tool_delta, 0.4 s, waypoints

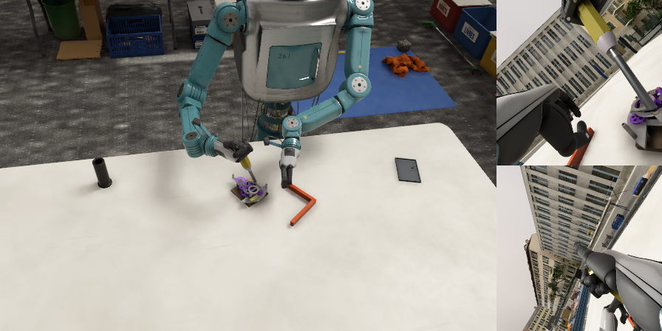R 60 857 926, 89 -40 22, 28 8 -96, 0, tips 67 94 80, 22 37 67, 5 33 57. L 157 1046 896, -5 77 -64, 6 64 77, 3, tips 18 -34 107, 19 -61 108, 7 -43 74. Base. Camera 1876, 3 72 69, 100 -4 0

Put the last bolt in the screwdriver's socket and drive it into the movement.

R505498507500497498500t497502500i500502493m500505498 L486505497500500500501t500500500i499499500m500500500 B500500500
